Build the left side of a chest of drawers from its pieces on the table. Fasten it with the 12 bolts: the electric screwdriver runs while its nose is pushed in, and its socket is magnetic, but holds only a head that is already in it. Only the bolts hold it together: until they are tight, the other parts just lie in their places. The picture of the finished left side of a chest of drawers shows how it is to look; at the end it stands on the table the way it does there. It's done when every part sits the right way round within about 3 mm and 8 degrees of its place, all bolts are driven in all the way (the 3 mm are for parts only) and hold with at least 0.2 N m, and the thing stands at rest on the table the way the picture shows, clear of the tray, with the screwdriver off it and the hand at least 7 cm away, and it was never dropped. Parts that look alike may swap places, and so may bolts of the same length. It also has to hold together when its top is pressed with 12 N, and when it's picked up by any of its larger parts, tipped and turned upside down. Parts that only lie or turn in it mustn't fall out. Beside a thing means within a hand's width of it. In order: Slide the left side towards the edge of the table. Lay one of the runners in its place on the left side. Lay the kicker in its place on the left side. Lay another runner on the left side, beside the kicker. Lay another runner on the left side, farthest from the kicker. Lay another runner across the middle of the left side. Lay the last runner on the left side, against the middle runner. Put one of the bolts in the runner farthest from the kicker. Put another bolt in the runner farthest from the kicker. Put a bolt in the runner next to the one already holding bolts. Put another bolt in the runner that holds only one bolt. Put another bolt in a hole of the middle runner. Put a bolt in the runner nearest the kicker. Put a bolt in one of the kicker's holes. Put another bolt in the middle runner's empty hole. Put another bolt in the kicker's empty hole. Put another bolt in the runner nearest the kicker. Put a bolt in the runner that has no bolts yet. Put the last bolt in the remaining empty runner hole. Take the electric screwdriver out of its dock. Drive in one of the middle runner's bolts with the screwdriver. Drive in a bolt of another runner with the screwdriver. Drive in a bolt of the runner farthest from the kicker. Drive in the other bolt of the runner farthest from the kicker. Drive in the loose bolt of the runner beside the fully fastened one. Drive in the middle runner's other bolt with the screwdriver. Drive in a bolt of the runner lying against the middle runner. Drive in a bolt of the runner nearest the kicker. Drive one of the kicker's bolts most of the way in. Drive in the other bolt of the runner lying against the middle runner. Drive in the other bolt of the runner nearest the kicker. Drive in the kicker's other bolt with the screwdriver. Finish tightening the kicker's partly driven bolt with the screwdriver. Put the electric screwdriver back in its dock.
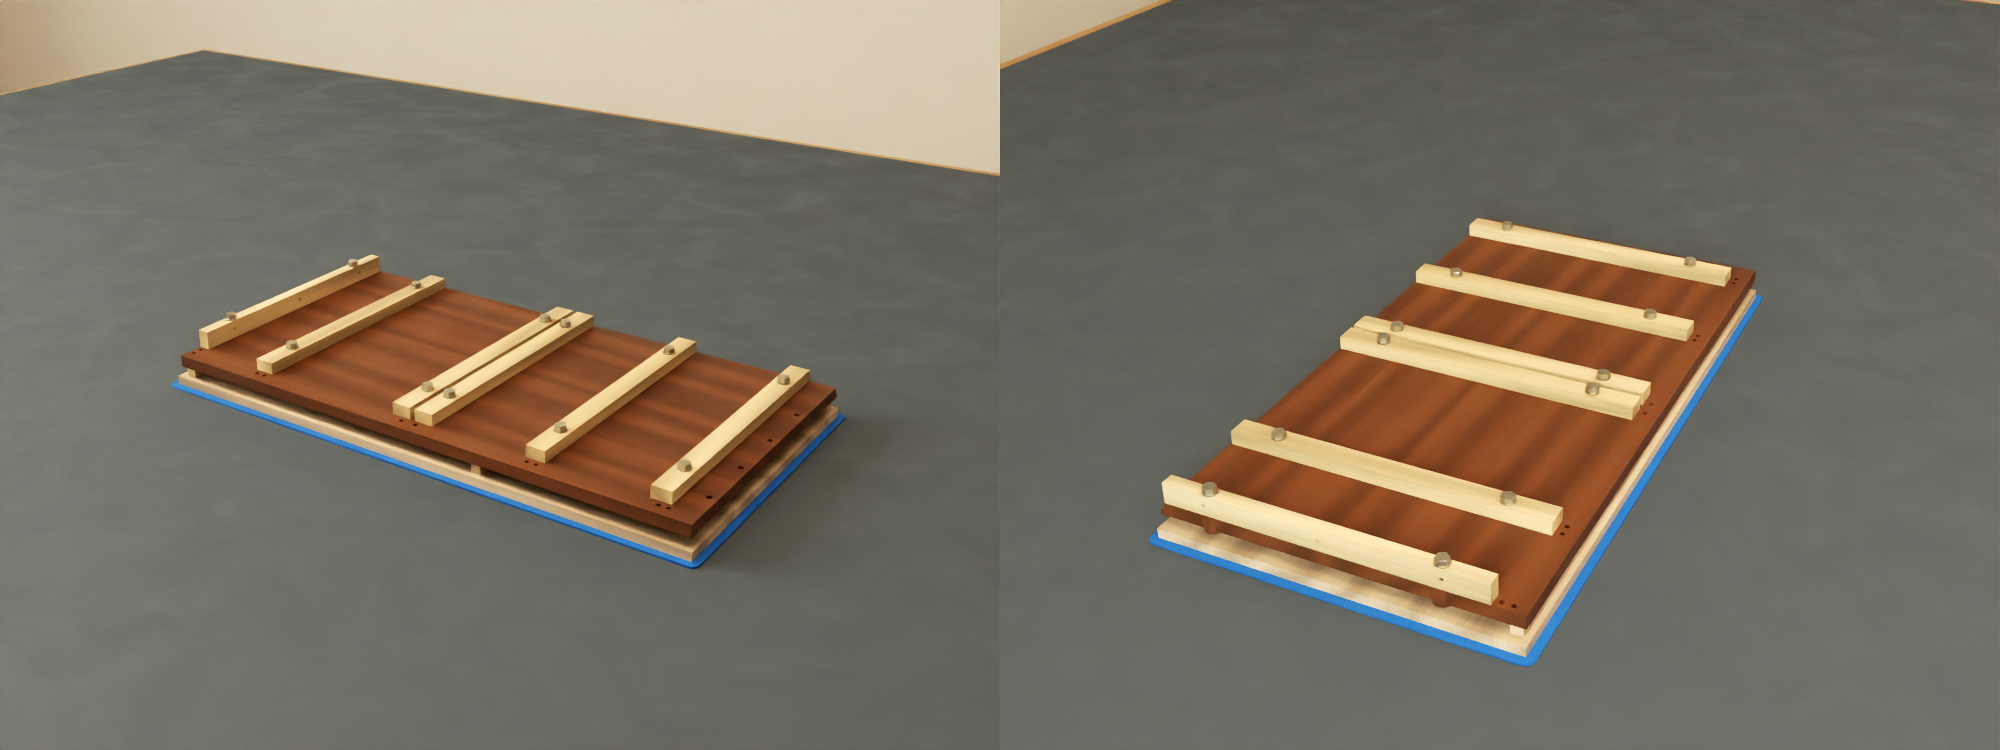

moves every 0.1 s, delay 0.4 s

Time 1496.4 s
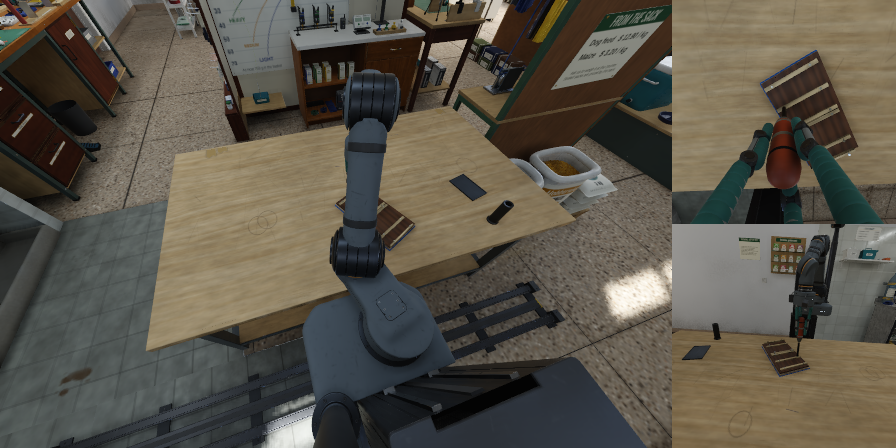C556 R517655399500600501555500583033e513551349

hold
R500505500
hold
R500505500
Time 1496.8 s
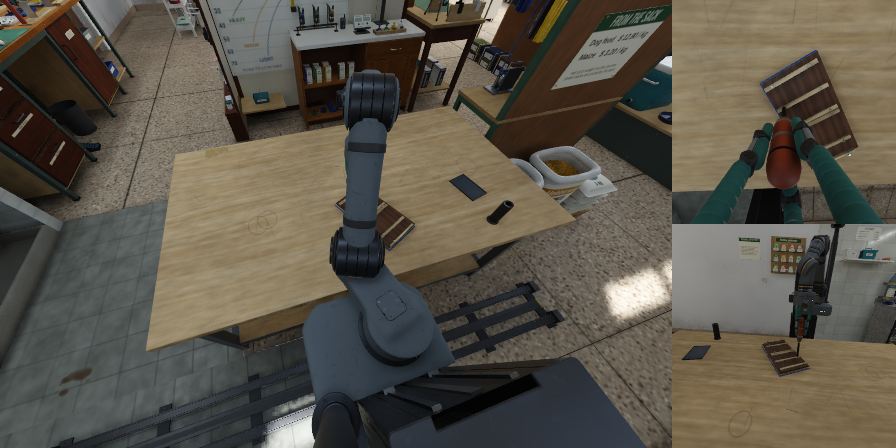C556 R517655399500600501555500583033e513551349

hold
hold
hold
hold
